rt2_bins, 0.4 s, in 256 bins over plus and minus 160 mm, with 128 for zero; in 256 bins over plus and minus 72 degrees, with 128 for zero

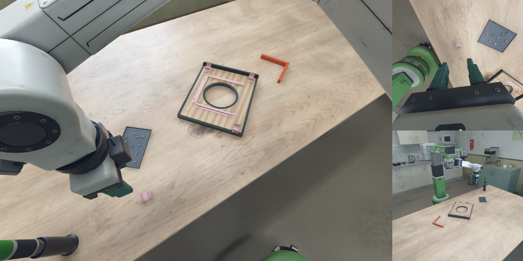R 657 236 210, -1 -1 -100, 99 -13 -1, 45. Base. Head -31 59. Camera 500 160 549, 44 -27 -86, -52 -85 0

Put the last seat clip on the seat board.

0 129 128 90 128 128 126 134 128 128 128 128 128
